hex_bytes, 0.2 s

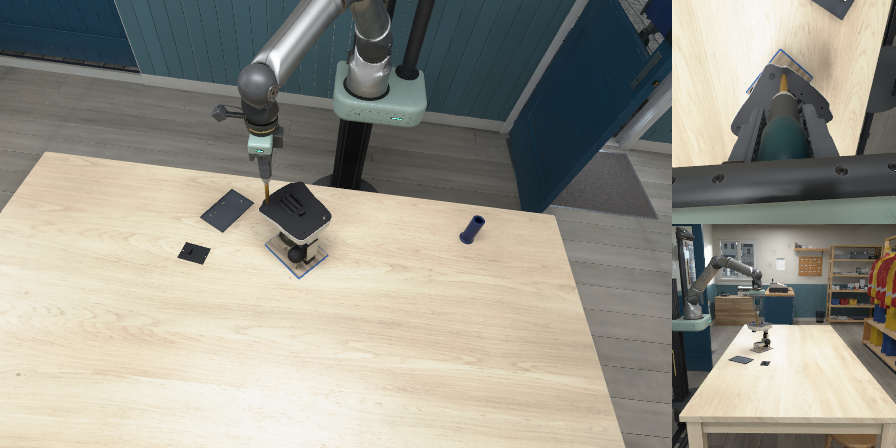R -105 682 630, 0 100 0, 0 0 100, 34. Base. Camera 1788, 8 82 57, 100 -9 0

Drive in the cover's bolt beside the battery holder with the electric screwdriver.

7F57FB814800800800C72800800800
